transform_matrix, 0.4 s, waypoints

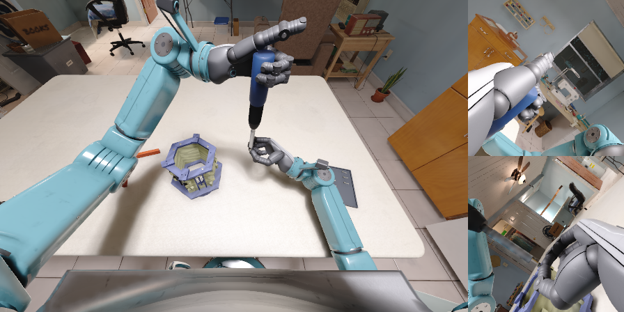R 434 -39 164, -24 95 19, 97 24 2, 0, tips 18 41 106, 19 54 107, 7 45 63. L 380 -66 402, -89 -45 2, -45 89 3, 0, tips 67 -94 80, 22 -46 81, 5 -42 78. Base. Head 0 55. Camera 167 0 526, 57 0 -82, 0 -100 0
right matrix: 0.023 0.970 -0.242 0.434 -0.192 0.242 0.951 -0.039 0.981 0.024 0.191 0.164; gripper: 0.000; thumb: 0.018 0.041 0.106; index: 0.019 0.054 0.107; middle: 0.007 0.045 0.063
left matrix: 0.026 -0.451 -0.892 0.380 -0.017 0.892 -0.452 -0.066 1.000 0.027 0.016 0.402; gripper: 0.000; thumb: 0.067 -0.094 0.080; index: 0.022 -0.046 0.081; middle: 0.005 -0.042 0.078
base: 0.000 0.000 0.000
head: 0.002 0.961

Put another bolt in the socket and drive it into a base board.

right matrix: 0.026 0.971 -0.238 0.432 -0.183 0.238 0.954 -0.039 0.983 0.019 0.184 0.166; gripper: 0.001; thumb: 0.018 0.044 0.104; index: 0.020 0.050 0.105; middle: 0.007 0.044 0.063
left matrix: 0.021 -0.451 -0.892 0.379 -0.019 0.892 -0.452 -0.066 1.000 0.026 0.010 0.401; thumb: 0.063 -0.096 0.080; index: 0.023 -0.046 0.076; middle: 0.005 -0.043 0.073
